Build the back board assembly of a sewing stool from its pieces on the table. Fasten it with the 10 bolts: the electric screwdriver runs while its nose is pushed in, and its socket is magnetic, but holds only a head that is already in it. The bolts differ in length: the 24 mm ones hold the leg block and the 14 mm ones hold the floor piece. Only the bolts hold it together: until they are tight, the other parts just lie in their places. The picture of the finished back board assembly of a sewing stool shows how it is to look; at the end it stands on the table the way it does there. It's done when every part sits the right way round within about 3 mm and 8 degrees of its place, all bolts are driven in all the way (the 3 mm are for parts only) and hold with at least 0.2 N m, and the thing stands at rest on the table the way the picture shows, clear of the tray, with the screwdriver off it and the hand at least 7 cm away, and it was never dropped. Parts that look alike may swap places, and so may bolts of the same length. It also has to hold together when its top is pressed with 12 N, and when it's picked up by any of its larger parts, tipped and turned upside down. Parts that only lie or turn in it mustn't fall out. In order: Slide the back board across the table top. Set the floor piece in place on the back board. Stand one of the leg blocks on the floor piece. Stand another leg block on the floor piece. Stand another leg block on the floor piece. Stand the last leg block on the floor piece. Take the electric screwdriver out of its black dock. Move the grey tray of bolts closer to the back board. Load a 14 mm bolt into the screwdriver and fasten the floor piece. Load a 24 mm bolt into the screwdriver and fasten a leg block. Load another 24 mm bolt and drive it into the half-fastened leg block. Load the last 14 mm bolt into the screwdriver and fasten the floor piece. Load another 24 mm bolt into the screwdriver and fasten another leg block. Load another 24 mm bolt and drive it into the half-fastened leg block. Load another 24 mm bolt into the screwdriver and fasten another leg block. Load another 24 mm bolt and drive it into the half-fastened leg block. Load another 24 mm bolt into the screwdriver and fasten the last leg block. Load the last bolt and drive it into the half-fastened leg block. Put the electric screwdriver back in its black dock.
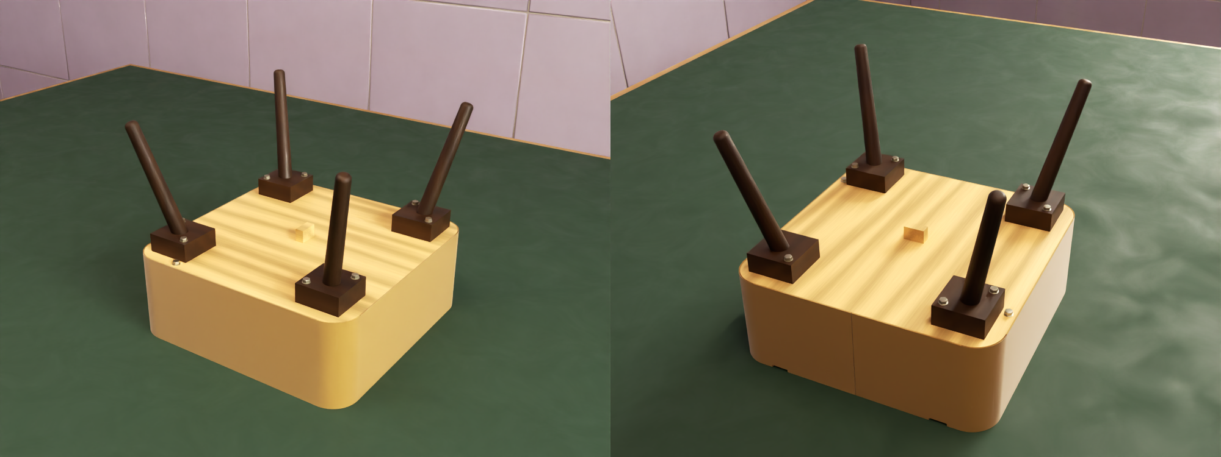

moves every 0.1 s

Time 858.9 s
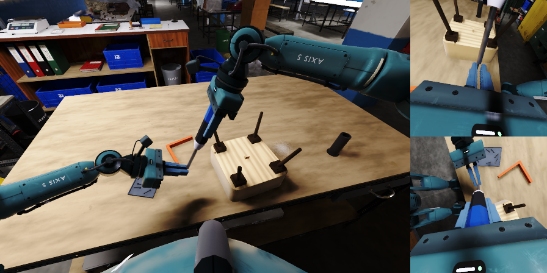C543 R502576338466594494487501599032e586530305 L491613340587546519521502402008e382574272 E502543

L499499500
hold
L496500500
L492501499
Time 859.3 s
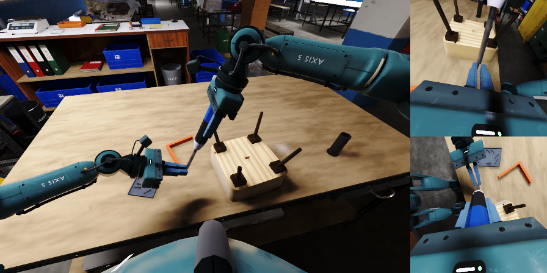C543 R502576337466594494486502599032e586530305 L490612340587545519521502402008e382574272 E502543

R502499501500500499500 L485503498500500503500
R504497504500500498500 L478508497500501509500
R509495510501500496500 L471514498500503517500
R517494519502500494500 L463521501500505525500
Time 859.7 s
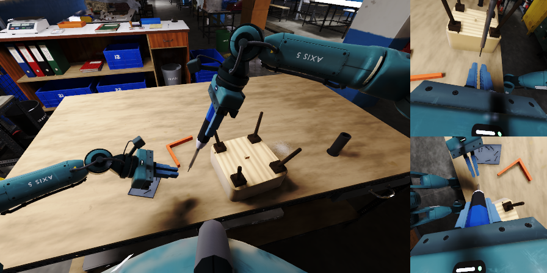C543 R504576339469595494486502599032e586529306 L481617339580557518519505402008e378569270 E502543

R524494527503500491500e494487500 L458524503499505530500
R530493533503500488500 L454527504498506533500
R533493536503500487500 L452527504497507535500
R533494537504500487500 L453526504496508535500
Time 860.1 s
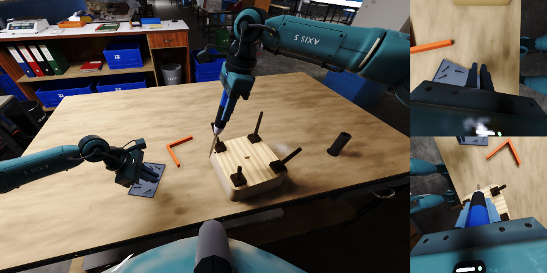C543 R517573353486599497486501599032e582524306 L461630340546588510506508401008e378562275 E502543

R527496536504500488500 L455524503496508533500
R514496534503500490500 L459520503496507530500
R500498529502500493500 L467515503496506524500
R490500523502500496500 L478510502497505516500
